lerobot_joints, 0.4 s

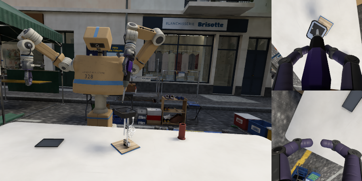R joints 144 44 -128 113 -78 33 121, 351 -338 292, 0 1 -100, 87 49 0, 14, tips 0 -16 130, 0 15 131. L joints 154 38 -116 117 -74 32 145, 380 260 387, 31 -5 -95, -89 35 -30, 27, tips 0 23 145, 0 -20 146. Torso joints 484. Base. Camera 1155 336 409, -99 -3 -14, -4 100 4
{"right_j1.pos": 143.9, "right_j2.pos": 43.7, "right_j3.pos": -128.1, "right_j4.pos": 112.8, "right_j5.pos": -77.9, "right_j6.pos": 33.3, "right_j7.pos": 120.8, "right_grip.pos": 11, "right_thumb_x.pos": 0.0, "right_thumb_y.pos": -15.8, "right_thumb_z.pos": 130.3, "right_index_x.pos": 0.0, "right_index_y.pos": 15.2, "right_index_z.pos": 130.6, "left_j1.pos": 153.8, "left_j2.pos": 37.8, "left_j3.pos": -116.5, "left_j4.pos": 116.6, "left_j5.pos": -74.2, "left_j6.pos": 32.3, "left_j7.pos": 145.2, "left_grip.pos": 21, "left_thumb_x.pos": 0.0, "left_thumb_y.pos": 22.9, "left_thumb_z.pos": 145.4, "left_index_x.pos": 0.0, "left_index_y.pos": -20.3, "left_index_z.pos": 145.6, "t1.pos": 484.4, "forward.pos": 0.0, "left.pos": 0.0, "turn_left.pos": 0.0}

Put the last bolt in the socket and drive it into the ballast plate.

{"right_j1.pos": 143.8, "right_j2.pos": 43.5, "right_j3.pos": -128.0, "right_j4.pos": 112.8, "right_j5.pos": -77.9, "right_j6.pos": 33.2, "right_j7.pos": 120.9, "right_grip.pos": 12, "right_thumb_x.pos": 0.0, "right_thumb_y.pos": -16.4, "right_thumb_z.pos": 130.2, "right_index_x.pos": 0.0, "right_index_y.pos": 15.3, "right_index_z.pos": 130.5, "left_j1.pos": 154.2, "left_j2.pos": 37.5, "left_j3.pos": -116.6, "left_j4.pos": 116.6, "left_j5.pos": -75.1, "left_j6.pos": 32.7, "left_j7.pos": 145.6, "left_grip.pos": 9, "left_thumb_x.pos": 0.0, "left_thumb_y.pos": -3.3, "left_thumb_z.pos": 134.2, "left_index_x.pos": 0.0, "left_index_y.pos": 15.2, "left_index_z.pos": 127.3, "t1.pos": 484.4, "forward.pos": 0.0, "left.pos": -0.1, "turn_left.pos": 0.0}
